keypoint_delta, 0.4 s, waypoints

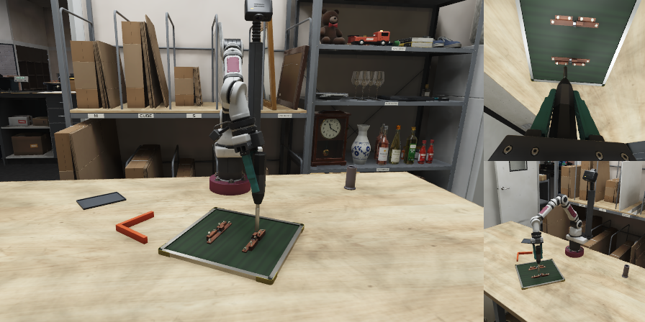R 47 274 796, 27 95 -13, 42 1 91, 33. Camera 1212, 0 25 97, 100 -2 0

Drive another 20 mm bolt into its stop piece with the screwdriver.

R497506500513501530487500474
